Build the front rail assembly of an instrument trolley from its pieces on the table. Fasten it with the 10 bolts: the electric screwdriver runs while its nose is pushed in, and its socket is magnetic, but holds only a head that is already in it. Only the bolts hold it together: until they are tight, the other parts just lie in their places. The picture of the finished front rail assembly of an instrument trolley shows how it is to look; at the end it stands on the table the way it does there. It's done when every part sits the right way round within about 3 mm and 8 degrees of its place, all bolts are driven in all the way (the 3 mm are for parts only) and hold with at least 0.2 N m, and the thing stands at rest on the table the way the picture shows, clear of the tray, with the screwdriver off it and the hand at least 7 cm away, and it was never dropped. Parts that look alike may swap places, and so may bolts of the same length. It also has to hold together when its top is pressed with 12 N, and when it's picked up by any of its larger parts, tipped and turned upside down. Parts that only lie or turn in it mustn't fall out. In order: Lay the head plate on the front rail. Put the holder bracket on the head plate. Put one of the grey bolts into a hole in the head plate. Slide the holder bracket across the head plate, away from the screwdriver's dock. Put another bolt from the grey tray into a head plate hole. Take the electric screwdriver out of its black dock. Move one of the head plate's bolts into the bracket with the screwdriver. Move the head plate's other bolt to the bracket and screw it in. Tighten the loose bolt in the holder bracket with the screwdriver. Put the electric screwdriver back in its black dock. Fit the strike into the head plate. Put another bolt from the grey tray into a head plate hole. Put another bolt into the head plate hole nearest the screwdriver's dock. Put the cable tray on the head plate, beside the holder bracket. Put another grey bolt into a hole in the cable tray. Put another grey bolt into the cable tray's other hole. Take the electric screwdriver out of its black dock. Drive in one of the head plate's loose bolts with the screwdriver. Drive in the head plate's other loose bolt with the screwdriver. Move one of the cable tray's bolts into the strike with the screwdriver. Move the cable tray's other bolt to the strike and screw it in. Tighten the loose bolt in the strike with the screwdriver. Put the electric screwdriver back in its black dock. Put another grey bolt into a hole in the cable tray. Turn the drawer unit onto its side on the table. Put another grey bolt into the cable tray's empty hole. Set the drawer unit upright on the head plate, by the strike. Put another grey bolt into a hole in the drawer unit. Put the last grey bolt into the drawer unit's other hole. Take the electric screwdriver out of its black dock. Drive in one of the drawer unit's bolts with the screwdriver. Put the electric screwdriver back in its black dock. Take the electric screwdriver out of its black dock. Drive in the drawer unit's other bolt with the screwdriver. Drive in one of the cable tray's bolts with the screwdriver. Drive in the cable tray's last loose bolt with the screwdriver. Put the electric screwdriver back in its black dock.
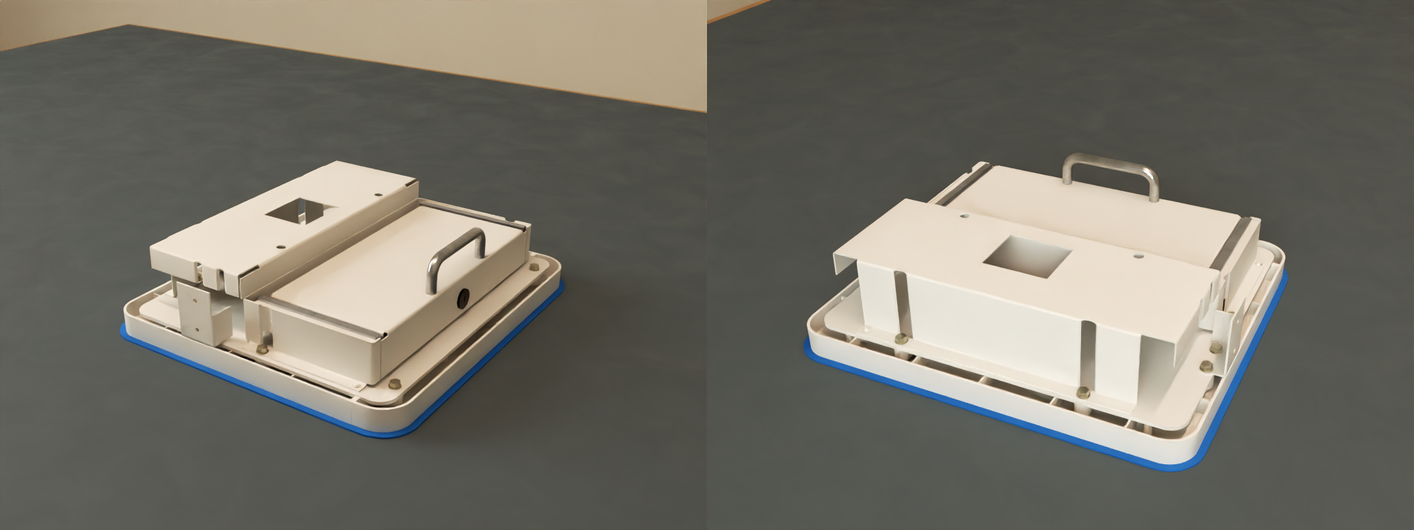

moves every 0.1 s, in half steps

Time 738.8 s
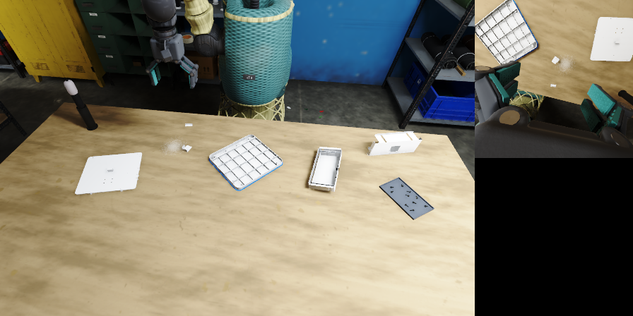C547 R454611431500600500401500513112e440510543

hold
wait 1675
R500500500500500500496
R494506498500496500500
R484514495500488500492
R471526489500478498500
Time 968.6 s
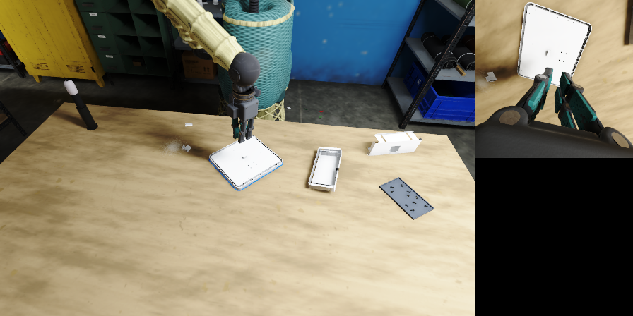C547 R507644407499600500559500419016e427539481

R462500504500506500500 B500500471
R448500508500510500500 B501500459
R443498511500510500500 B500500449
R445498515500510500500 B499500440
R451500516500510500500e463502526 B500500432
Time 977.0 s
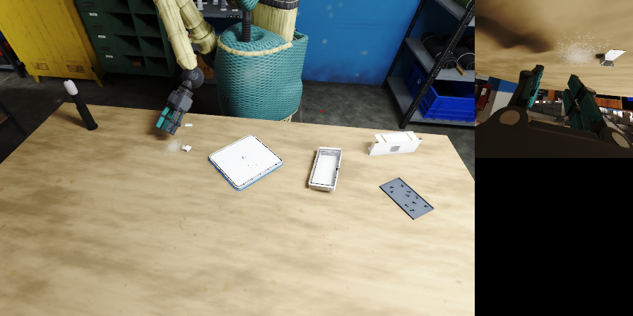C547 R432670447453556432578490438047e422551562

R539502482479480523500
R545502476479480521500
R555500471479482523500e515518437
R559502471481484523505
R555510473485488521500
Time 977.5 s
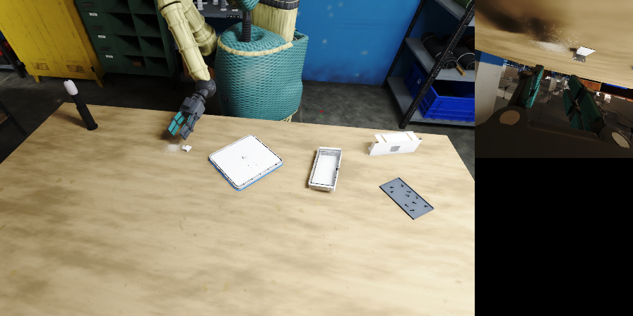C547 R446671440457533416588497453053e426555547

R543516476489492516500
R521522487496496508497
R502524498
hold
R500504500
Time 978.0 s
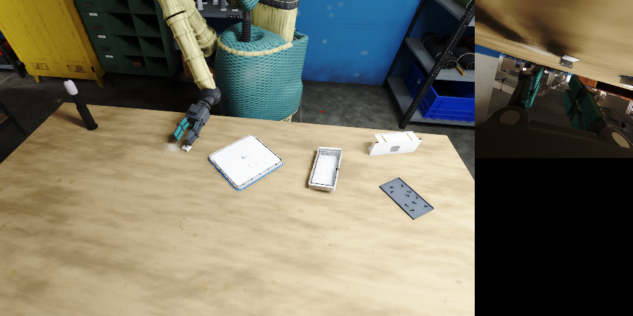C547 R450675437457528414590501456050e431558537

hold
hold
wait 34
R500500500500500500481
R500502500
R500506500500500500463
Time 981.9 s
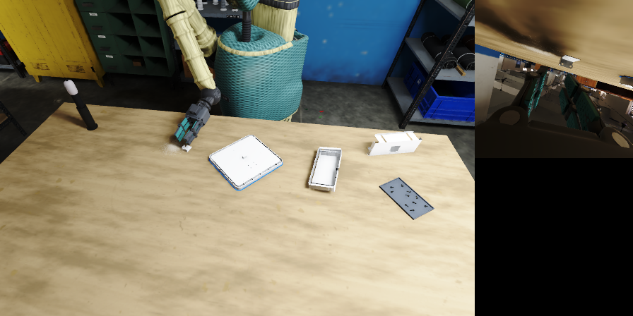C547 R450675437457528414590501456029e431558537

R500510498
R500512498
R500516500498498500500
R500520502
R500520500500500500500
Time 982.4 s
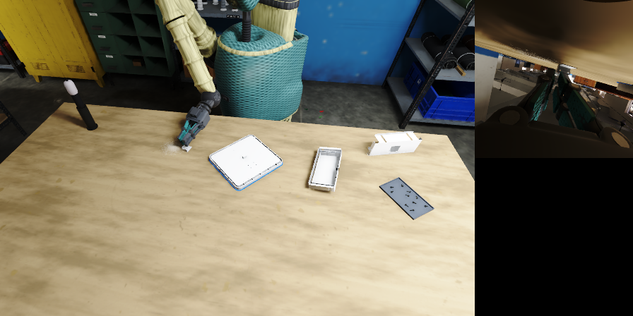C547 R450679437458527414590500456009e431561533

R500514498
R500508500
hold
hold
R502502500502500500490
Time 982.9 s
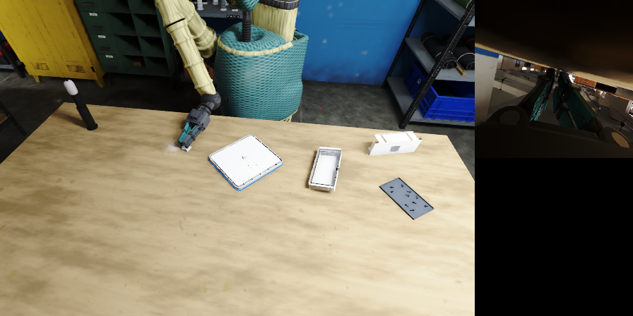C547 R450681437458527414590500456010e431562531

hold
hold
R500504502
hold
hold
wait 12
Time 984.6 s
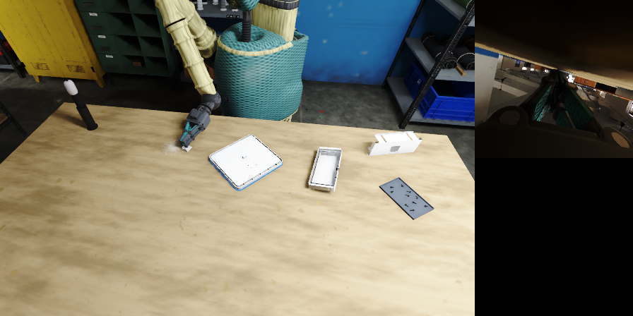C547 R450681437458527414590500456000e431562531

R500494502e494498508
R500482502
R500462500
R500444500
R500440500
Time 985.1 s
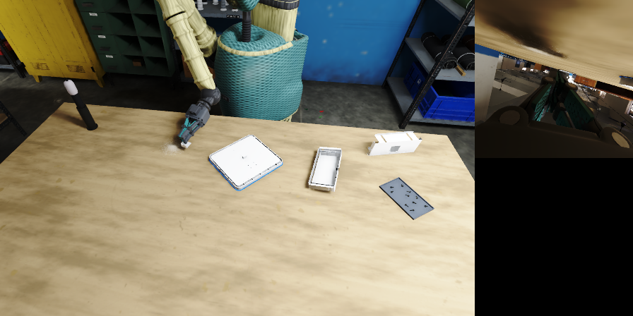C547 R450674437458528414590501456000e431558538

R500444500
R500458500e498482540
R500472502
R500484500
hold
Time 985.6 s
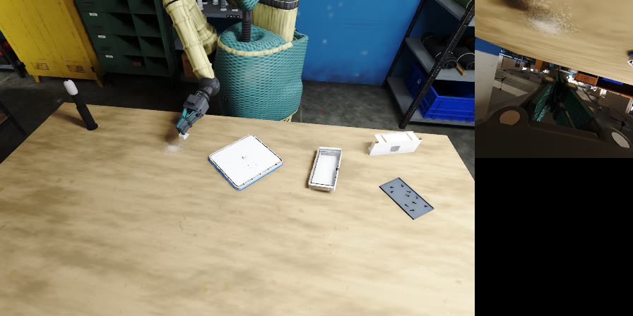C547 R450664437458528414590501456000e432553548

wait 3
R500500500
hold
hold
B500500501
R504500498 B500500506
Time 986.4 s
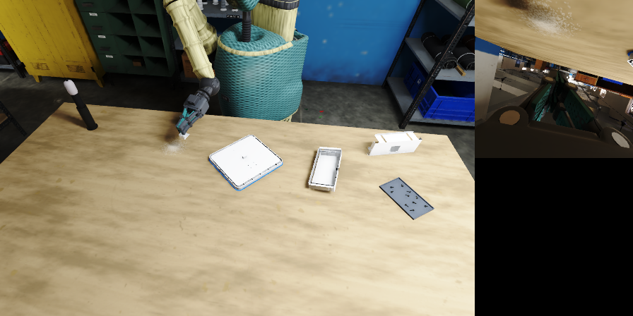C547 R450664437458528414590501456000e432553548

R514500493500498500500 B500500515
R527500485500494500500 B500500524
R535500482500492500500 B500500533
R537500484500492500500 B500500541
R537500486500492500500 B500500548
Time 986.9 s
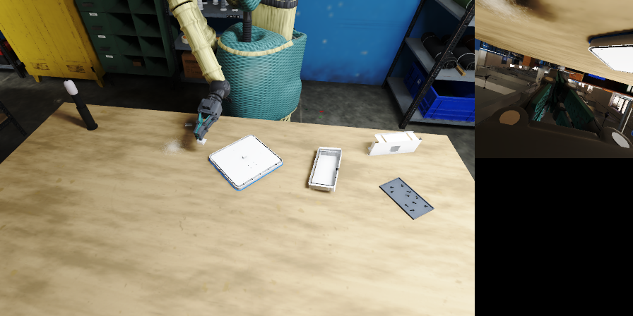C547 R471664428471528408595501470000e438553536

R537498488498492500500 B500500555
R535498490498492500500 B500500562
R532500492500494500500 B500500568
R530500495500494500500 B500500573
R526500497500494500500e502504490 B500500576
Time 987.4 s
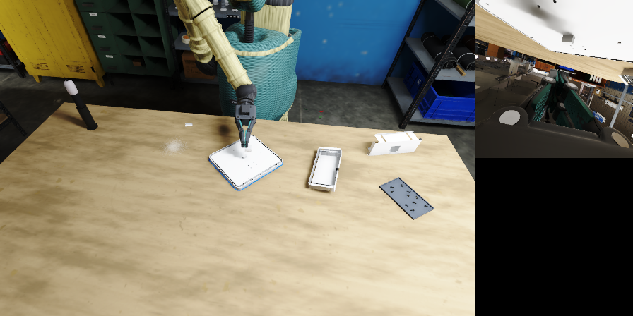C547 R516664419500527404600500500000e452554514

R520500499 B500500578
R516500501500496500500 B500500581
R514500503 B500500582
R508498502 B500500581
B500500581
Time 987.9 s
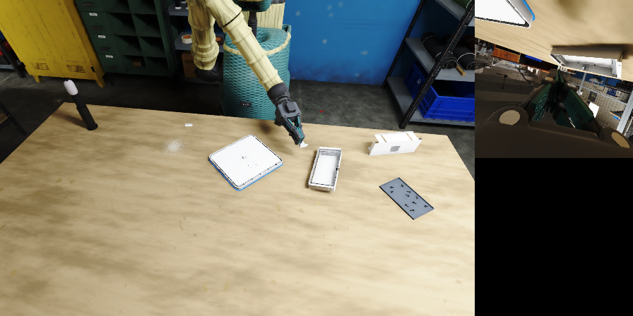C547 R566664425531528409595500533000e474554495

R498500500 B500500580
R496500498 B500500577
R490500496500502500500 B500500572
R484500493 B500500566
R480500491500504500500 B500500561
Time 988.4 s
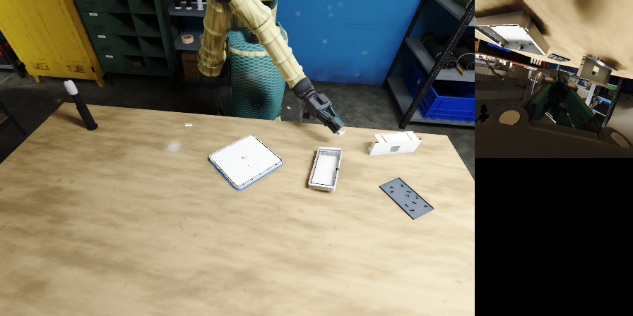C547 R603664441555528421582501557000e496554484

R479500487500504500500 B500500556
R479498487500506500500 B500500549
R477498485500506500500 B500500541
R473500481500506500500 B500500533
R471500477500508500500e480500491 B500500524
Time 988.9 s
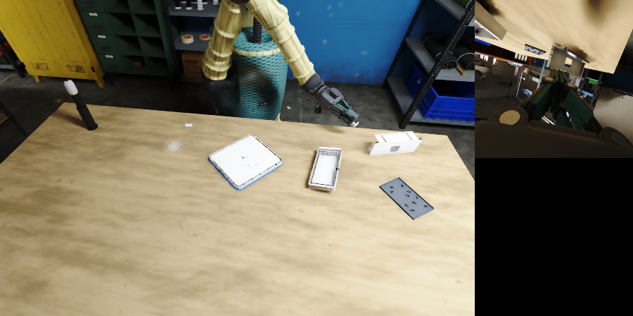C547 R618664452564528428575500567000e508553480

R467500474500508500500 B500500515
R467500474500508500500 B500500507
R469500479500508500500
R475500481500506500500
R483498487500504500500
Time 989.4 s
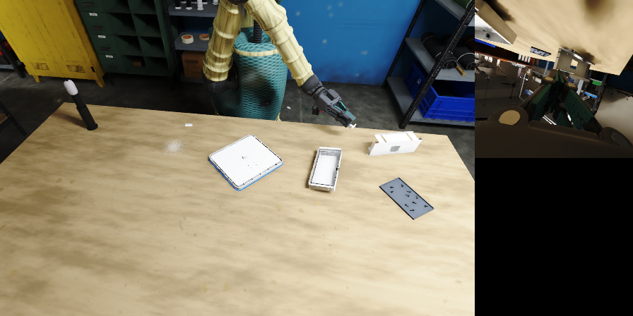C547 R614664448561528426577500564000e505553478

R490500494
R498500500
hold
hold
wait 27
R496500498
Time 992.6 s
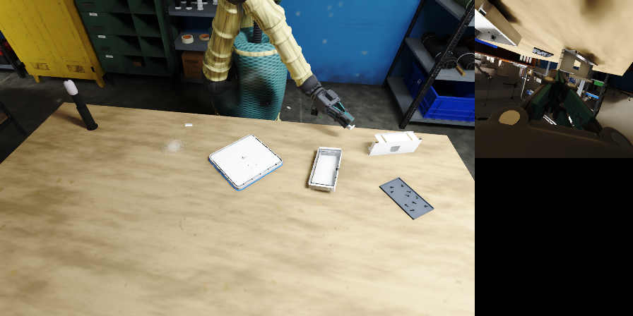C547 R612664448560528425578500563000e505553478

R484498489506504502500
R469496479512506505500
R447498470518508507500
R430500461524512509500e412486500
R418496452528514511500
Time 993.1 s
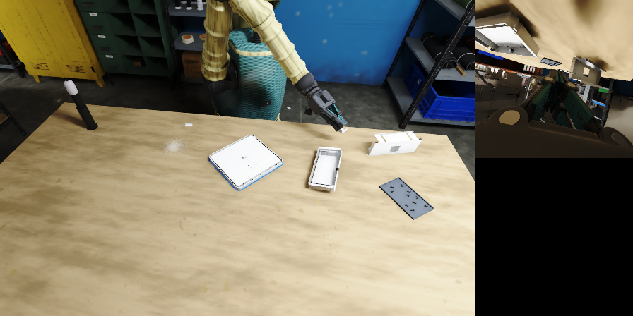C547 R602663441554540426582497558000e491550478

R412494448528514511500e395486513
R410492448528516511500e384504489
R410494448530518509500e370532452
R408498448530518509500e370544444
R408500450528520507500e378552448
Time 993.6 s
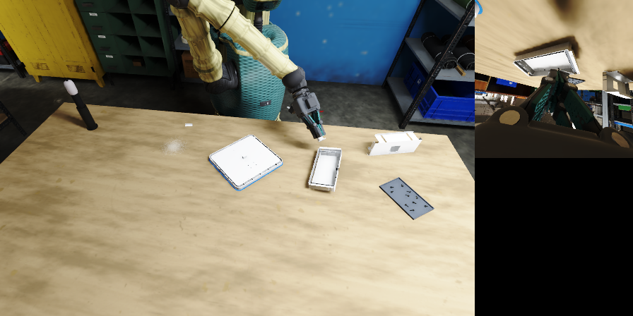C547 R577662427539563433590491544000e458555470

R412500456528522507500e399542471
R412502458530524507500
R418500464528524505500e430522503
R419498468526526505500
R419498472528526503500e436528499
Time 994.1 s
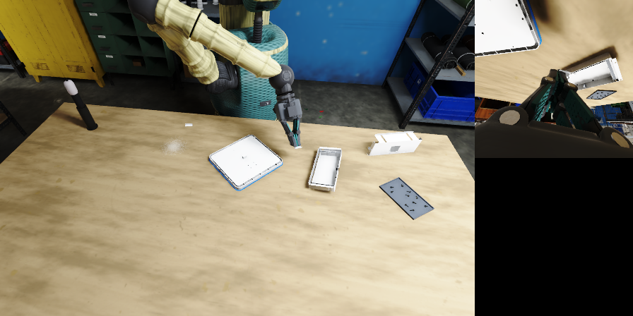C547 R554662416523581446597486521000e434564467

R423496480526526503500
R429498485526528501500e448526500
R434500489526528501500
R438500489524528501500
R440502493524528501500
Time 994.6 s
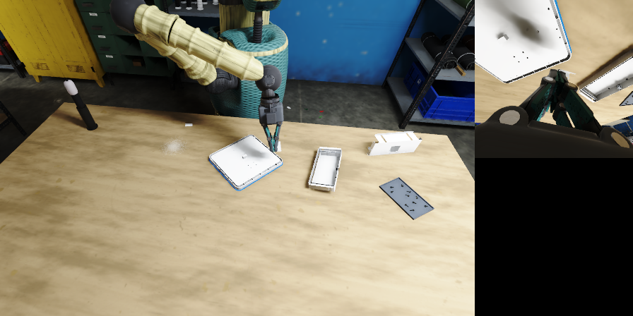C547 R535662412512592463598484493000e419571467

R442502497524528499500e462526500
R444502499524530497500
R446502499524530497500
R450502500524528497500
R454504502524528497500e460538492
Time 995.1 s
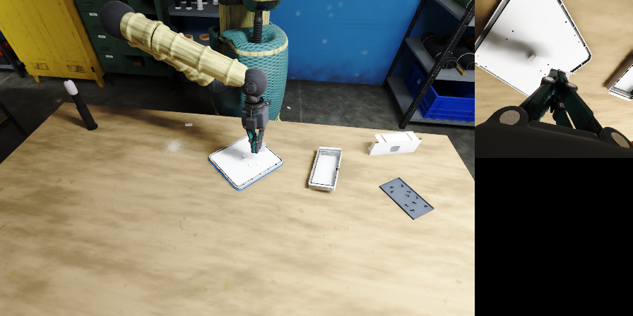C547 R520662412508598482592486464000e408578468

R456506502522530497500e453556480
R458508500522530495500
R462510502522528493500
R464512504522528493500
R464516502522528493500
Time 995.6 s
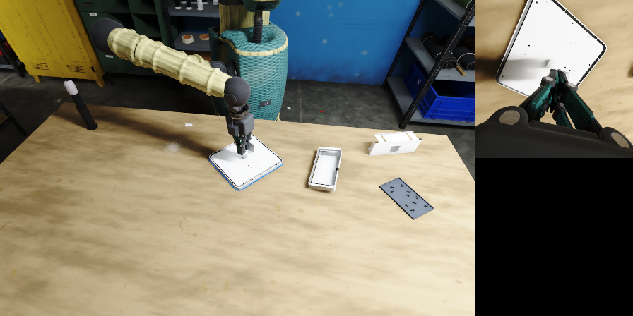C547 R509665412512599500578491438000e396590467

R466518504522528491500
R468522506522526491500
R472530505518522493500
R478536503514518495500e472540499
R490534504508510496500
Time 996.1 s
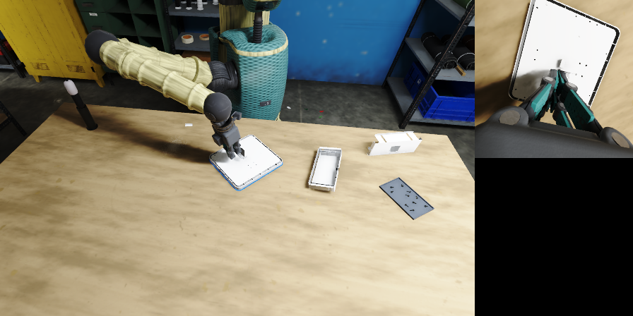C547 R501672413521597515561499421000e387600468

R498526502
R502512500
hold
hold
hold
R502500502
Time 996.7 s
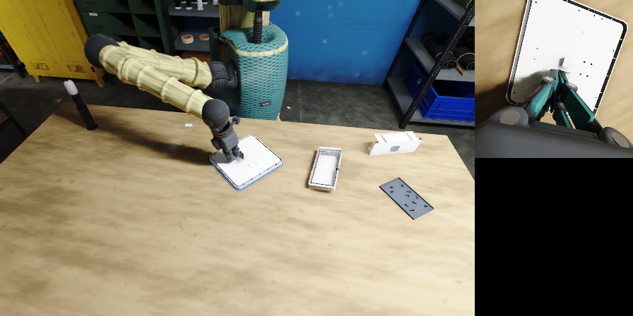C547 R500676413522596516560500420000e387602467

hold
hold
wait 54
R502500500
R504504504
R506506506
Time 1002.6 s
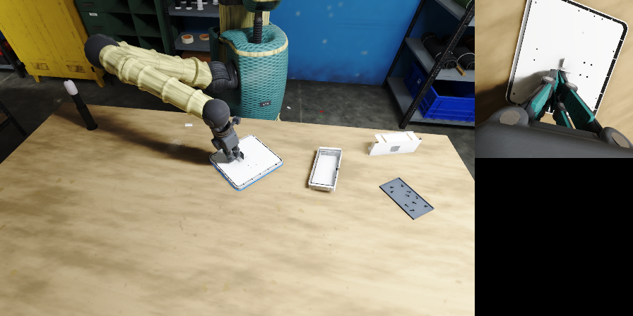C547 R500676413522596516560500420000e387602467

R506508506
R504506504
R502506502
hold
hold
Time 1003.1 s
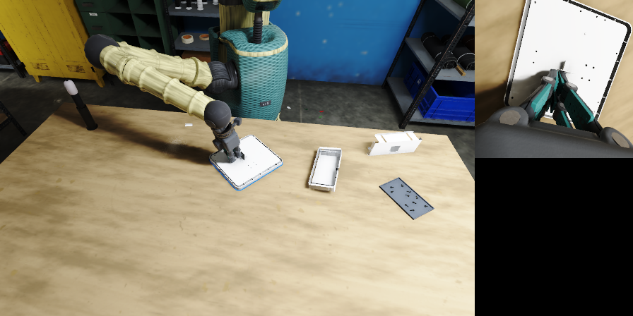C547 R501678414522596516560500420000e387602466

hold
hold
hold
hold
hold
hold
hold
R500500500
hold
R500502500
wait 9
R500502500500502500514
hold
R500500500500500500507
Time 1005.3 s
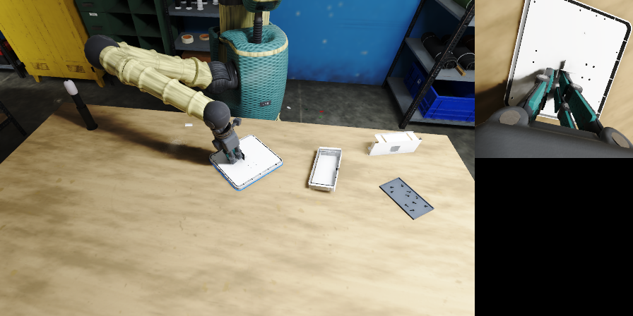C547 R501678414522596516560499420022e387602466

hold
hold
hold
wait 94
R498496498
R494488494
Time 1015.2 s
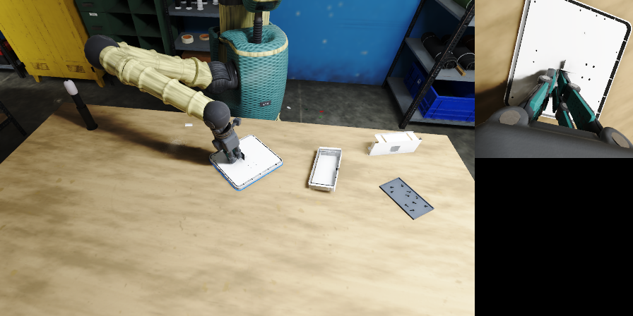C547 R501678414522596516560499420007e387602467

R490474492
R492458492
R507452488506496494500
R533458484515490487500
R553470478521488481500
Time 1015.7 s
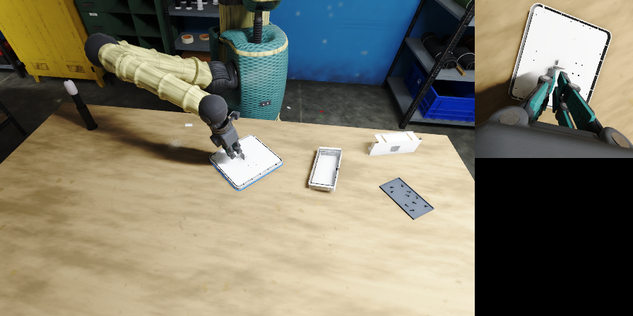C547 R502668411526594521563500422007e388601466

R567476477523486479500
R571476477525486477500
R573480475527488477500
R571482473525492477500
R571480473525494475500
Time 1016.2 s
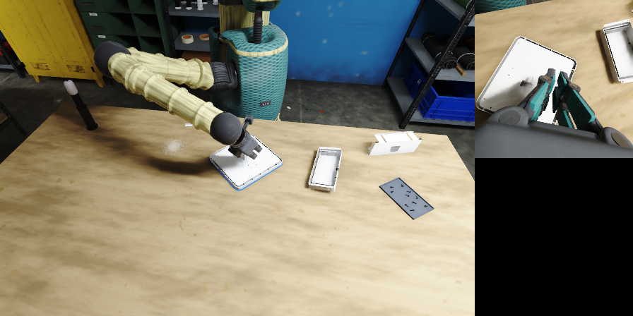C547 R521661404539580546572504430007e402602450

R573478477525494473500
R579478476525496473500
R585480474525500473500
R591484470523504471500
R596488468521508471500
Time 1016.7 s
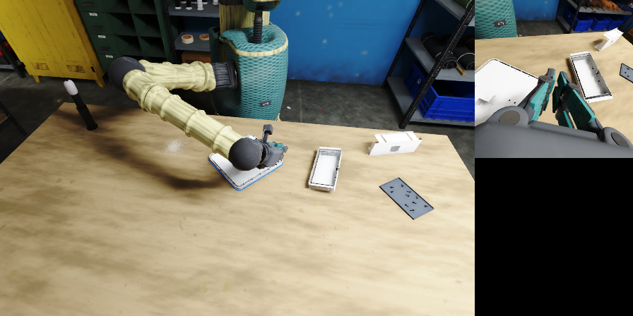C547 R542655397554556562574502433007e417608435

R599490471519512471500
R601492475515514471505
R601496479511516472500
R599502477507518476500
R597506475505520480497
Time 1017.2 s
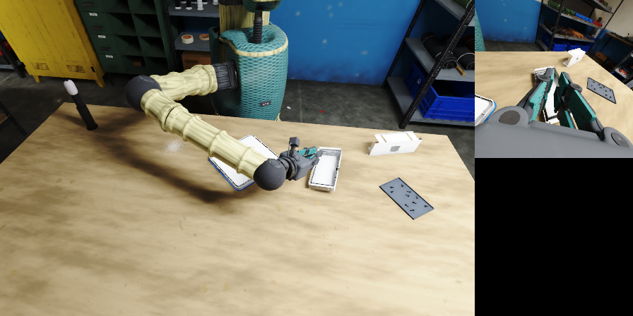C547 R569653390572533561566494425013e430618424

R597508475503520484500
R601514477501518488500
R603520483500516494500
R603524483500516498500
R601528481498514502500
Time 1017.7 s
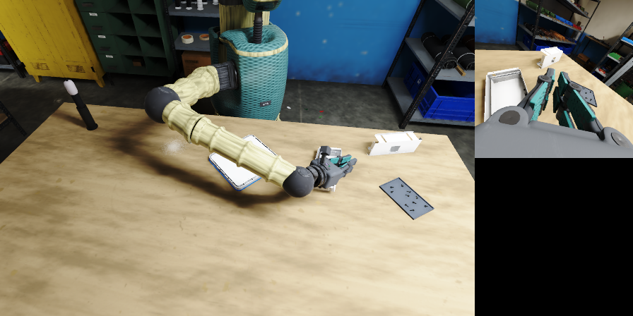C547 R596657384582526550554490416009e447622417

R599532479498512504500
R599532481498510508500
R599532483499508512500
R599532485499504516500
R597530485499502518500
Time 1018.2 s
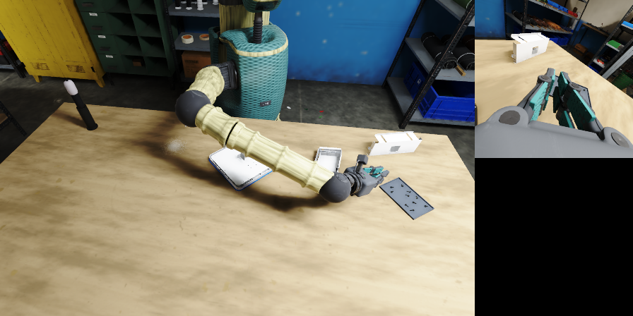C547 R622666379583534545550494413009e473623413

R589532488499502518500
R574536493499502516500
R552538494499502512500
R526534497
R508524500500502504500
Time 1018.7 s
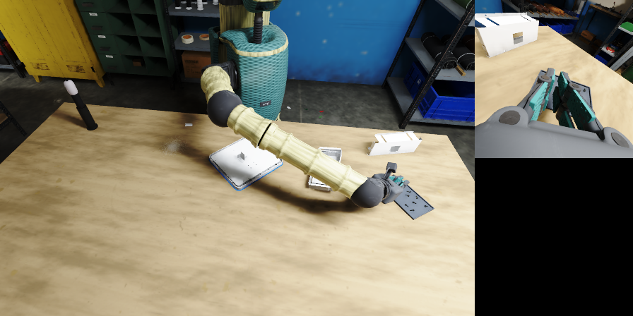C547 R639675377578544545550500413009e494624414

hold
R500500502500500500500
hold
hold
hold
hold
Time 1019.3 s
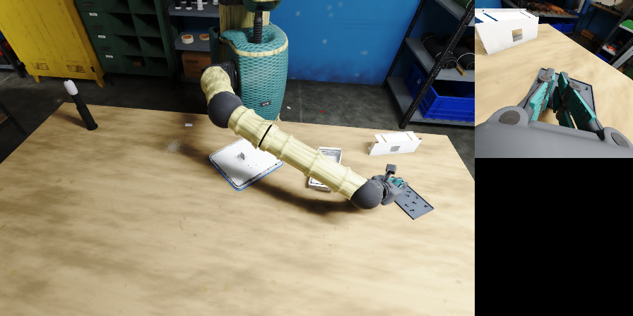C547 R639676377578544545550500413009e495624414

hold
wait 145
R500506502
R498514506
R498516506
R498514502
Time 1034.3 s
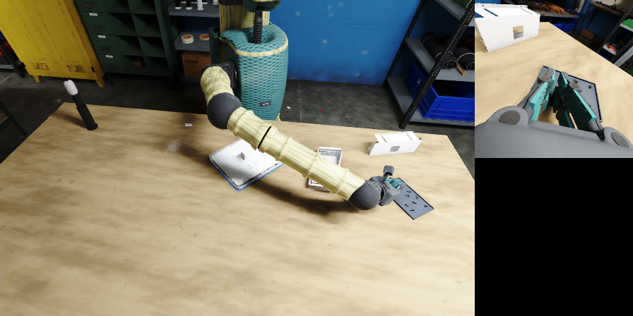C547 R639679378578544545550500413009e494625413

R500508500
hold
R500500500498500500491
hold
hold
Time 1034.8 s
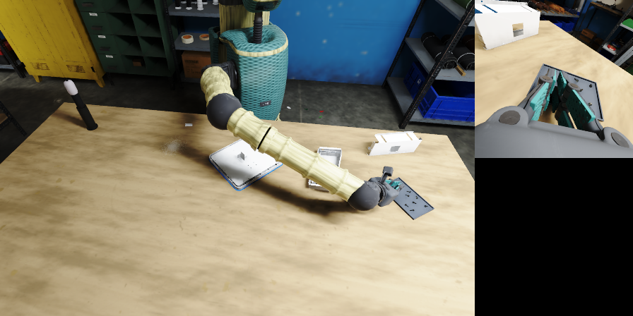C547 R639679378578544544550499413006e494626413

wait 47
R500498502
R498490502502500500500
R496476504504498500500
R476468509510494502500
R447466518520486503500
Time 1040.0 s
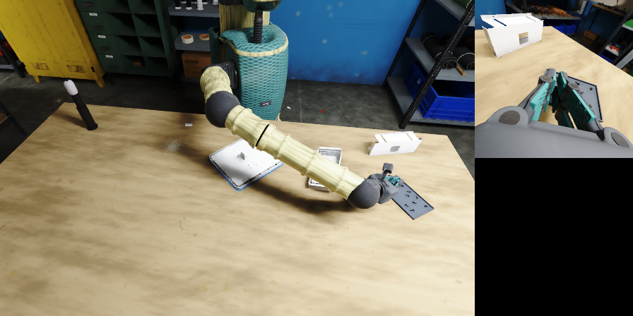C547 R635674379576543549552505415006e492624413

R425466525528482503500
R417468528532480505500
R412466534532478507500
R408470538529476511500
R406478542525476513500
